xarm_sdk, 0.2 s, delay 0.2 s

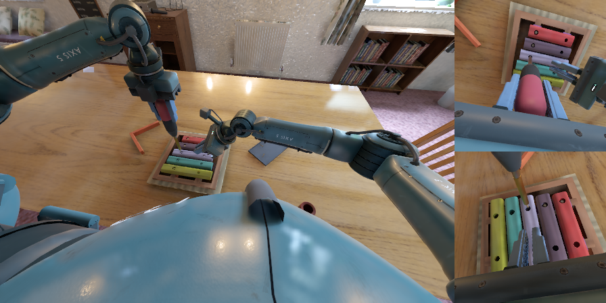R 412 174 76, 0 72 -70, 100 0 0, 8. L 413 248 213, 0 0 -100, 0 -100 0, 35. Base. Camera 103 13 501, 59 11 -80, 18 -98 0
right.set_servo_cartesian([412.1, 173.6, 76.1, -179.9, -45.8, 90.2])
right.set_gripper_position(65)
left.set_servo_cartesian([413.2, 247.5, 213.1, 180.0, 0.0, -0.1])
left.set_gripper_position(274)
base.move(0.0, 0.0, 0.0)

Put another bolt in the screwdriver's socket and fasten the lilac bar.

right.set_servo_cartesian([412.2, 173.5, 73.1, -179.9, -45.8, 90.2])
right.set_gripper_position(71)
left.set_servo_cartesian([412.7, 247.5, 212.1, 180.0, 0.0, -0.1])
left.set_gripper_position(0)
